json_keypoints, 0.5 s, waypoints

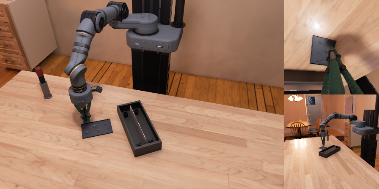R 584 -165 42, 0 0 -100, -3 -100 0, 5. Base. Camera 1294 323 886, -74 -21 -64, -27 96 -1
{"arm": {"points": [583.4, -164.3, 161.8, 584.3, -152.2, 41.7, 583.5, -177.3, 41.8]}, "base": [0.0, 0.0, 0.000]}

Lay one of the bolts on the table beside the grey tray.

{"arm": {"points": [577.9, -178.3, 165.3, 569.5, -171.8, 45.3, 584.7, -184.8, 45.2]}, "base": [0.0, 0.1, 0.000]}
